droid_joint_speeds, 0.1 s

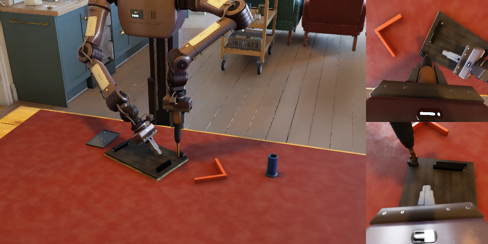R joints 34 4 -75 54 -31 -10 -157, 433 158 31, 11 64 -76, 99 -17 0, 0. L joints 89 50 -121 105 -58 -9 -38, 421 245 173, 1 0 -100, 1 -100 0, 34. Torso joints 878. Base. Camera 1922 746 1007, -85 -27 -46, -30 95 -1

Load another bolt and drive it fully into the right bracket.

[0.00, 0.00, 0.00, 0.01, 0.00, 0.00, 0.00, 1.00, 0.02, 0.02, 0.01, 0.03, -0.02, 0.00, 0.01, 1.00, 0.000, 0.000, 0.000, 0.00]
